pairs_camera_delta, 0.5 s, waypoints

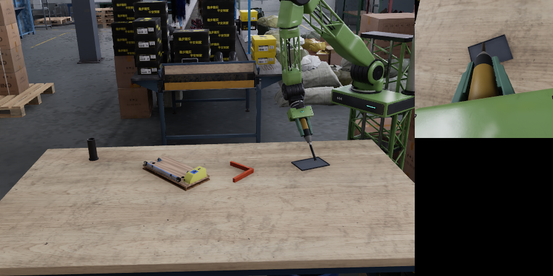R 468 -12 1974, 21 91 -35, -96 13 -24, 34. Base. Camera 845, -3 -93 -37

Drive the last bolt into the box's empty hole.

position x=-8 y=-12 z=-17 rotation rx=+8.0 ry=-1.3 rz=+2.3 grip=-10 | base forward=-1 left=+0 turn_left=+0.0
